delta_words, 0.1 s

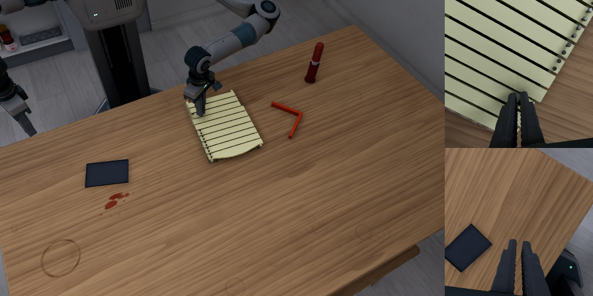R -580 915 691, 0 100 0, -74 0 68, 10. L -62 1075 910, 0 100 0, -54 0 -84, 6. Base. Camera 1133, 2 82 57, 100 -2 0

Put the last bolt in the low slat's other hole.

R right 0 open 1 L left 14 near 8 close 2 B500500500
